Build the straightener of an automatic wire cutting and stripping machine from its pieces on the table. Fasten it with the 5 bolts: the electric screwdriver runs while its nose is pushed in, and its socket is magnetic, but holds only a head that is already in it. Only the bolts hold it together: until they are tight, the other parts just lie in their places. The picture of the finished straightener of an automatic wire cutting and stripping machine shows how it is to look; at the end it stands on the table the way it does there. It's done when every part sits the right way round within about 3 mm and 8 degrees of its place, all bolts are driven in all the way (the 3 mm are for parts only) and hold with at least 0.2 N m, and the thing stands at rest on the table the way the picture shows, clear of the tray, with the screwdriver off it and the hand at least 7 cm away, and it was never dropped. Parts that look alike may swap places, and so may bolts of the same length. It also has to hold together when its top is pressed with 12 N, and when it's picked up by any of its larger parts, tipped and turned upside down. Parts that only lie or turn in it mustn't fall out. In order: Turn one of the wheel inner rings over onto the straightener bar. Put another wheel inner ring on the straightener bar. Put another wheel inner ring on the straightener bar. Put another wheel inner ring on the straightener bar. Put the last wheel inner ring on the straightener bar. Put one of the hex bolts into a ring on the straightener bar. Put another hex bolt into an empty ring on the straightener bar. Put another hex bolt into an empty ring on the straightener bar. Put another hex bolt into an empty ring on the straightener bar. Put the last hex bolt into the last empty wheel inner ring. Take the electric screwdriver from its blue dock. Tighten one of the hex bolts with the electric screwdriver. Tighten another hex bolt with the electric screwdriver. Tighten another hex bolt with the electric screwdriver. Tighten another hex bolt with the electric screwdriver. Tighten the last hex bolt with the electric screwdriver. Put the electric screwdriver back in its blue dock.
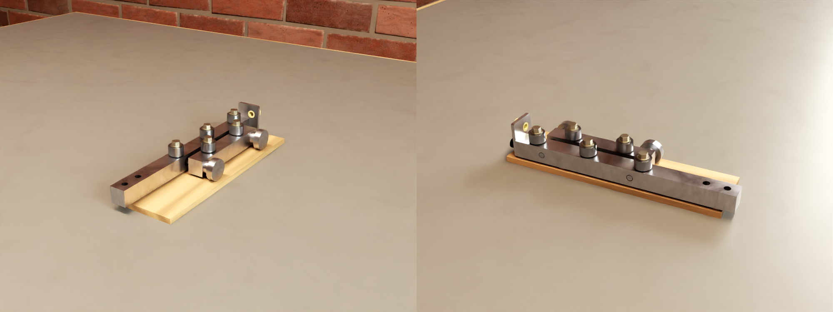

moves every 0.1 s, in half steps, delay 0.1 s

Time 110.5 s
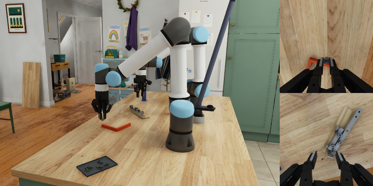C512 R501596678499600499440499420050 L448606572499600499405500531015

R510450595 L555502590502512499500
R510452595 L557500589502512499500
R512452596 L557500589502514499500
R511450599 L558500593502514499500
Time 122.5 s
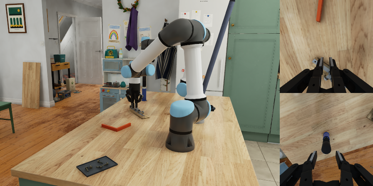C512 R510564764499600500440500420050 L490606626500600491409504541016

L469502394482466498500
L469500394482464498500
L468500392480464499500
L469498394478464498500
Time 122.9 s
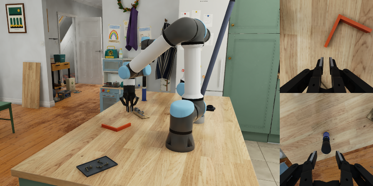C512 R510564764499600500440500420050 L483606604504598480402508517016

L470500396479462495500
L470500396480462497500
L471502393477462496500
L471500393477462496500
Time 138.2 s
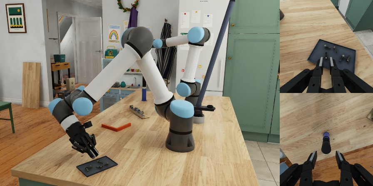C512 R510564764499600500440500420050 L451620483566566465453500412016

L515510494499502503500
L512514493
L510516494500502500500
L509516496
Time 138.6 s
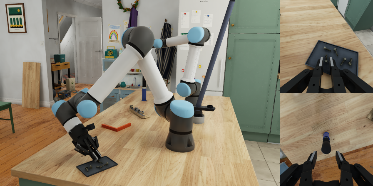C512 R510564764499600500440500420050 L455623481565566463451500413016

L506510498
L502504499
L500504500
L500504500500500500484
hold
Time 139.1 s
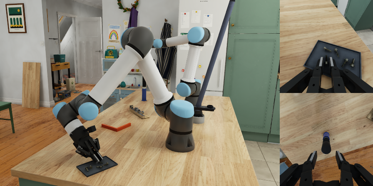C512 R510564764499600500440500420050 L455624481565566463451500413016

hold
L499500498
hold
hold
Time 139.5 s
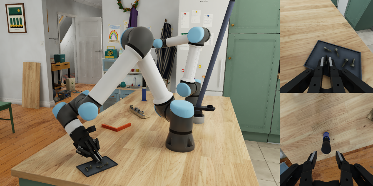C512 R510564764499600500440500420050 L455624481565566463451500413011

L500504500
hold
hold
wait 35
L501490502
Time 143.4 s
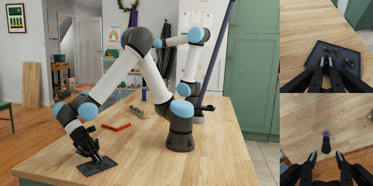C512 R510564764499600500440500420050 L455624481565566463451500413011

L501468502
L502448516500502504500
L506438536499502509500
L510444563498504512500
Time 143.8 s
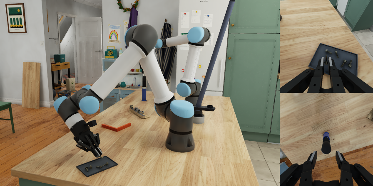C512 R510564764499600500440500420050 L456617484563568462450498413011

L513462587499504513500
L516478601500506517500
L518488605503506518500
L515492604504506520500
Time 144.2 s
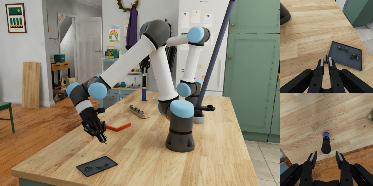C512 R510564764500600500440500420050 L459609503553574459447491416011

L515494604504506522500
L516494606505508524500
L518494605507510523500
L516494606510510524500
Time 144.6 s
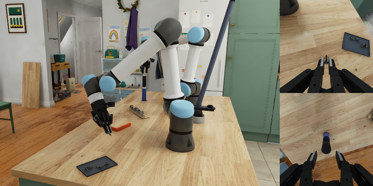C512 R510564764500600500440500420050 L462608525538583458444484419011

L515496604512510525500
L516496606514510525500
L517496607514512525500
L515494608516512524500
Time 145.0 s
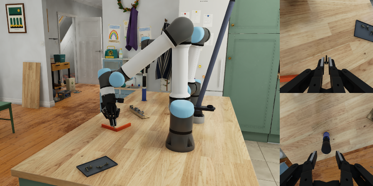C512 R510564764500600500440500420050 L466607548519591462441480422011

L515494608518512525500
L514494606521514522500
L515494608523514521500
L515494610523514521500
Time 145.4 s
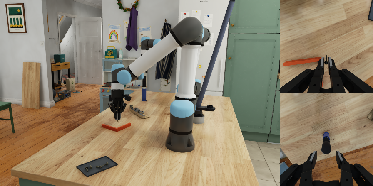C512 R510564764499600500440500420050 L469605574497597475436479426011

L515496610524516518500
L515496608526518518500
L514496606526518516500
L514496606525516514500
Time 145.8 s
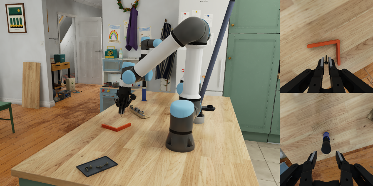C512 R510564764499600500440500420050 L473604597482598493430482431011

L514494606527516513500
L514492606528518511500
L515494608527518509500
L517494609526518507500
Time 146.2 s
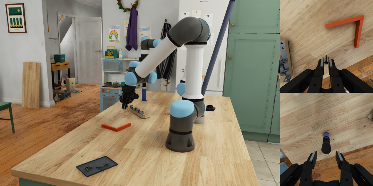C512 R510564764499600500440500420050 L476603618475596510424487436011

L517494609526518507500
L517500609524518506500
L517508607523518504500
L515514604522516502500
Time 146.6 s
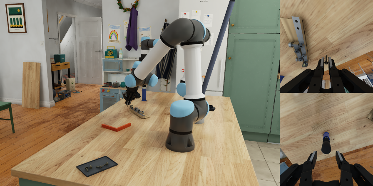C512 R510564764499600500440500420050 L480602644474591531416494446011

L515518599520514503500
L514522591518512502500
L510524580515510500500
L507526568511508500500
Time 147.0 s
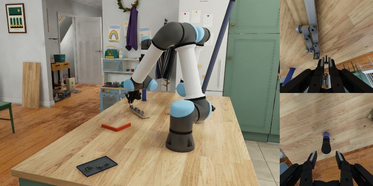C512 R510564764499600500440500420050 L483606661476587543412499453011

L507524555509508501500
L505520541
L504518531
L499510520
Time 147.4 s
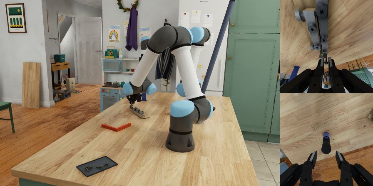C512 R510564764499600500440500420051 L485610672478585548410501457011

hold
hold
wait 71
L502502499
L504502499
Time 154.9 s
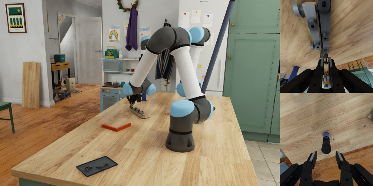C512 R510564764499600500440500420050 L485611674478585548410501457011

L504504499
L502506499
L500508500
L500508500
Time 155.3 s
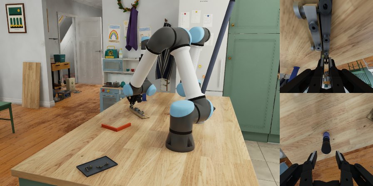C512 R510564764499600500440500420050 L485612674478585548410501457011

L500508500
L500508500
L500508500
L500510500
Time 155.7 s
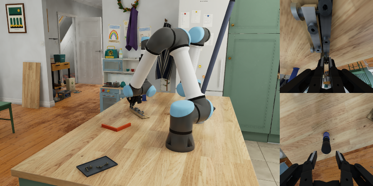C512 R510564764499600500440500420050 L485614674478585548410501457011

L500512500
L500512500
L500508500
hold
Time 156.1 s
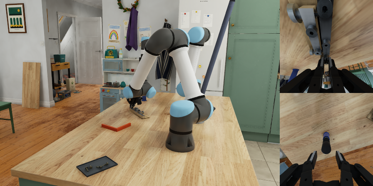C512 R510564764499600500440500420050 L485616674478585548410501457011

hold
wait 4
L500500500502500499514
L500500500502500499507
L500500500500500500500
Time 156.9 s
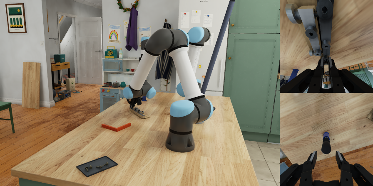C512 R510564764499600500440500420050 L485617674478584549410502457024

hold
hold
hold
hold
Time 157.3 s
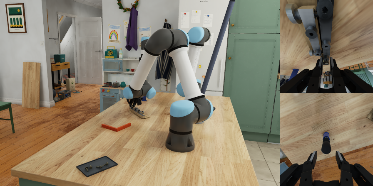C512 R510564764499600500440500420050 L485617674478585549410502457018

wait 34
L500494500
L500474500
L499452492500498500500
L495440470500492496500
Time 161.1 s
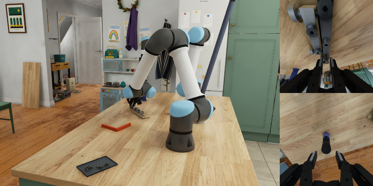C512 R510564764499600500440500420050 L485614674478584549410501457018

L489442444501482491503
L482456417501474487503
L482474400502466482497
L481486391503460480500
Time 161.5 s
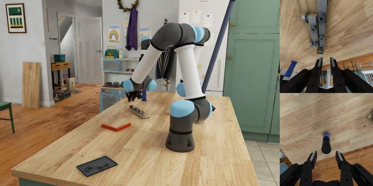C512 R510564764499600500440500420050 L483602659477585547418508444020

L483492391503458480500
L482496389505454479500
L480496390506450476500
L481498391507448474500
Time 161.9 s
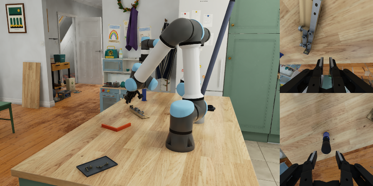C512 R510564764499600500440500420050 L479600636475587543443523421016

L478498390508444476500
L477498393509442475500
L476498391511438474500
L477498393513438473500
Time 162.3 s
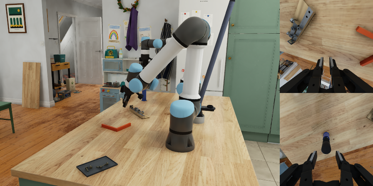C512 R510564764499600500440500420050 L475599613475588540484537408016

L475500394516436474500
L475500394516436476500
L478500395516436476500
L481500398517438478500
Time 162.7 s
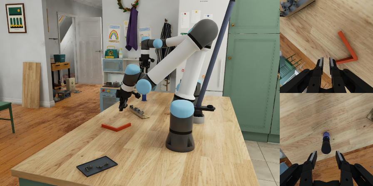C512 R510564764499600500440500420050 L470599592473588539528546416016

L485500396519436477500
L489502397522436479500
L492504398522436480500
L496506398523436482500
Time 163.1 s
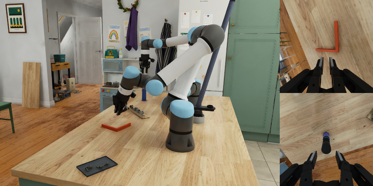C512 R510564764499600500440500420050 L467599568468586540572549452016

L501506399523436482500
L504508395526436483500
L506510395526438485500
L507510392527438487500
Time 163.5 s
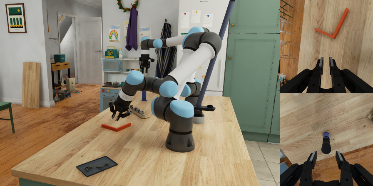C512 R510564764499600500440500420050 L468600549461583539589545494016

L508510389528438489500
L506510390528438489500
L506510390527440492500
L506512390528442493500
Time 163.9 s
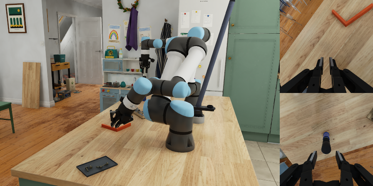C512 R510564764499600500440500420050 L469603522448578535581532549016

L506514390526446496500
L504518391525448497500
L502524392523452499500
L501532394522456500500
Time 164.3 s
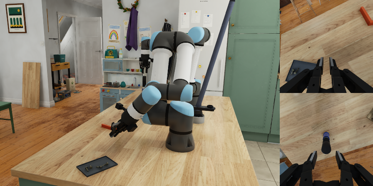C512 R510564764499600500440500420050 L470606499438573528555517582016

L500534401520460501500
L499536415516466502500
L497536426512472502500
L497532439507478502500
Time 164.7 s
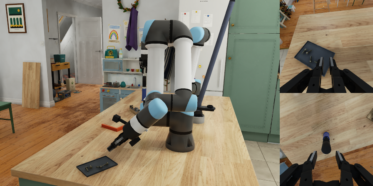C512 R510564764499600500440500420050 L470613481431569521534505594016

L496526452505484502500
L496522463503490501500
L498516473
L499508487498498501500
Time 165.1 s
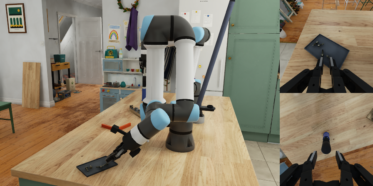C512 R510564764499600500440500420050 L470619469429568517522499598016

hold
hold
hold
hold
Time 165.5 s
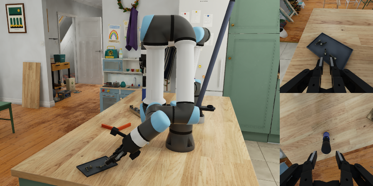C512 R510564764499600500440500420050 L470620468428568516522500598016

L500500500
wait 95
L496500500
L492502501500498500500
L490502502500496500500
L488502503501496502500
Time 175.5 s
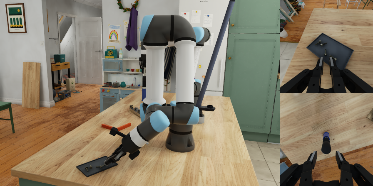C512 R510564764499600500440500420050 L469620468428568515521500598016

L488500503501496502500
L488502503500496500500
L488502503500494500500
L488502503
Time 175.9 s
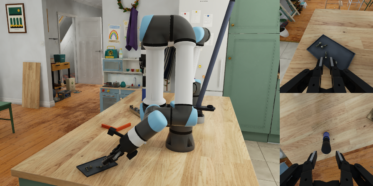C512 R510564764499600500440500420050 L466620469428568513518500598016

L490500502501496502500
L489502500501494502500
L489504500
L488504503500496500500
